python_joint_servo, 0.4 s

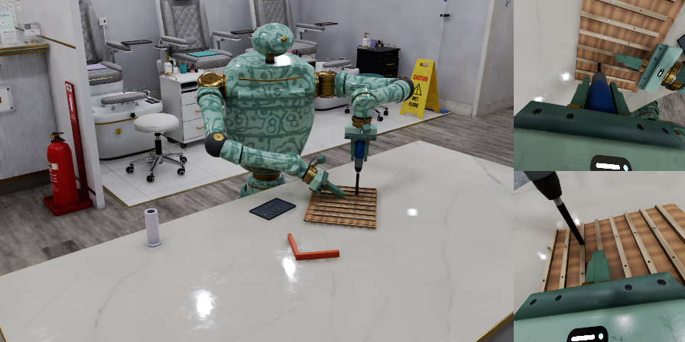R joints 74 3 -96 82 -155 24 29, 491 214 31, 29 83 -48, 94 -33 1, 0. L joints 107 59 -92 113 128 -111 71, 476 276 166, 1 0 -100, -33 -94 -1, 34. Torso joints 235. Base. Camera 2152 -286 816, -92 10 -38, 11 99 0
right.servo_j([1.290, 0.060, -1.683, 1.431, -2.714, 0.420, 0.513])
right.gripper.move(0.000)
left.servo_j([1.868, 1.027, -1.600, 1.976, 2.236, -1.930, 1.234])
left.gripper.move(0.034)
torso.move(0.235)
base.move(0.000, 0.000, 0.000)

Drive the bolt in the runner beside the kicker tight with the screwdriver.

right.servo_j([1.295, 0.052, -1.701, 1.415, -2.697, 0.426, 0.510])
left.servo_j([1.931, 1.040, -1.600, 1.990, 2.320, -1.981, 1.263])
left.gripper.move(0.000)
